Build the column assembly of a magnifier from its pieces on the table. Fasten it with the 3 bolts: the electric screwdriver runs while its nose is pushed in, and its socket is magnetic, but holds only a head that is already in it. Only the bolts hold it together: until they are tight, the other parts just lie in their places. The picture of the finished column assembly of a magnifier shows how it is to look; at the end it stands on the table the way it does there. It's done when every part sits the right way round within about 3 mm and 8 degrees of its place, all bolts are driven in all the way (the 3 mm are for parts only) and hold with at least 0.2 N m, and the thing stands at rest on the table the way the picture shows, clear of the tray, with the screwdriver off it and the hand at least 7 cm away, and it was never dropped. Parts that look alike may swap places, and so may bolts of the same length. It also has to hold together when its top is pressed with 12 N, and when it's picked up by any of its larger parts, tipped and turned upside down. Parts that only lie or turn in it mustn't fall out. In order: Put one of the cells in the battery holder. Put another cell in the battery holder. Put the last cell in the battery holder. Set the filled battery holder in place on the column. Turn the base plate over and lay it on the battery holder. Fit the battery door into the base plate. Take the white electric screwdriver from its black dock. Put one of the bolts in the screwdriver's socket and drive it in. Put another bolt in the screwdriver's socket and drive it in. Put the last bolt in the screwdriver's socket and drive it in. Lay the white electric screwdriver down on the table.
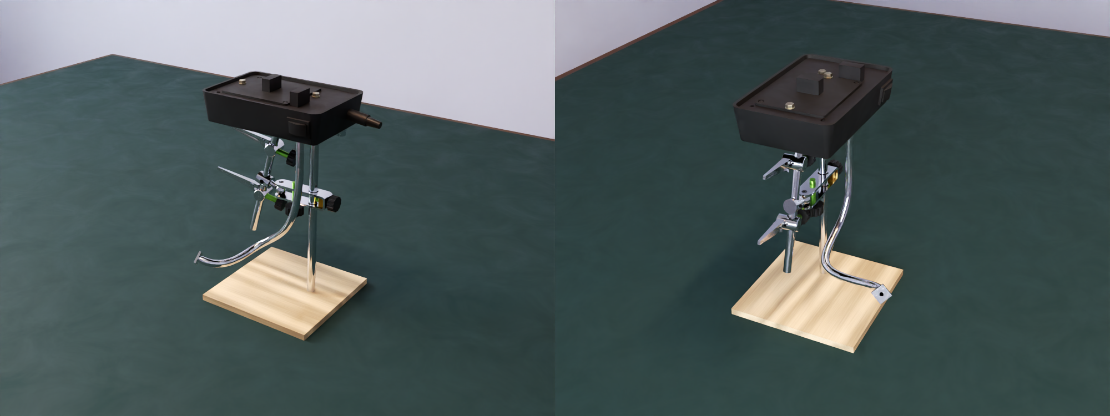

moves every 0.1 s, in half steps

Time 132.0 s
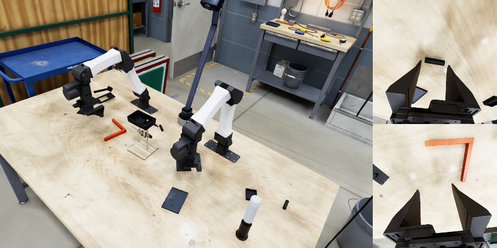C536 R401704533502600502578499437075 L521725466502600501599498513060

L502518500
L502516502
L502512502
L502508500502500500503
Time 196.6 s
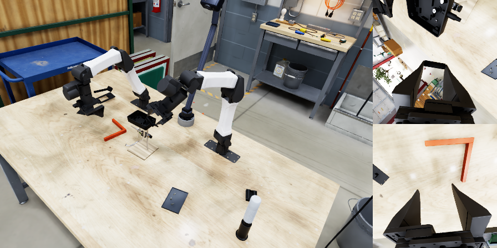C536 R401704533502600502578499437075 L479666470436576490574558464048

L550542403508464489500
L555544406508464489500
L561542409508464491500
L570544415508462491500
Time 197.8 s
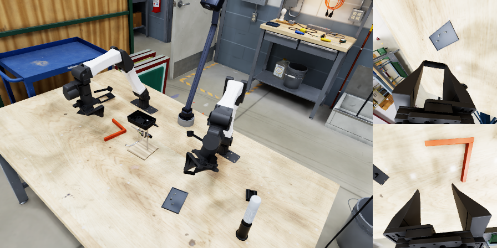C536 R401704533502600502578499437075 L523690425468589468582543537048

L604542465513462496500
L606544476513462496500
L610546485513462496500
L611546491513462496500
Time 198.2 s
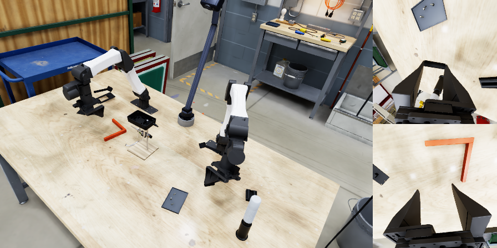C536 R401704533502600502578499437075 L544698419478592468571537560048

L610544499515462497500
L609544505514460498500
L609544513514458498500
L608546523514458498500
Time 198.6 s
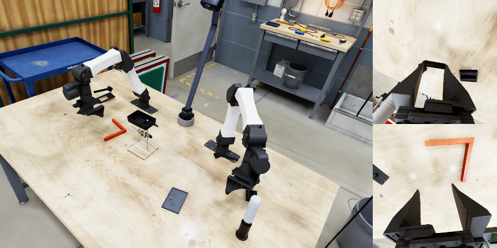C536 R401704533502600502578499437075 L566706420488595472552530580048

L602546530516460501500
L597546537514460500500
L592546541514460502500
L578542542514466502500
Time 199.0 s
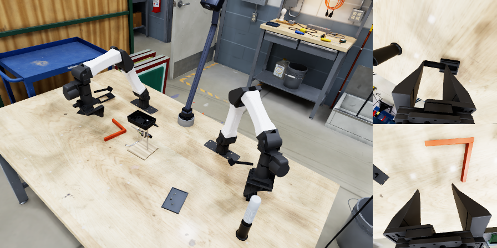C536 R401704533502600502578499437075 L585715427494598479528522593048

L561534535510472502500
L540526525506480501500
L524520514
L513514508504496501500
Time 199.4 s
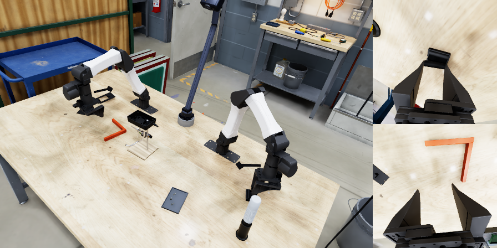C536 R401704533502600502578499437075 L594720432496598482515518597048

hold
hold
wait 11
L498506500500500500500
L492510499
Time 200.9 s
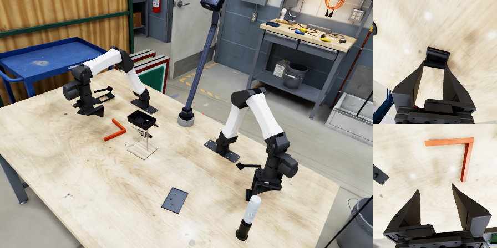C536 R401704533502600502578499437075 L594720432496598483515518597048

L492514501500502502500
L496516501
L500514500500500500500
L500512502
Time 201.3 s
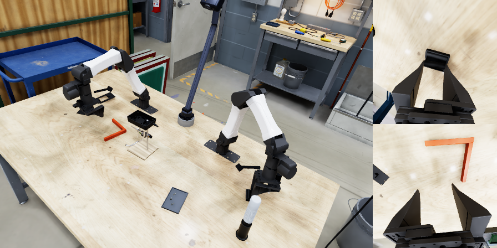C536 R401704533502600502578499437075 L593723432495598483515518597048

hold
L499502504500500500500
L501500504
L503500505502500498500
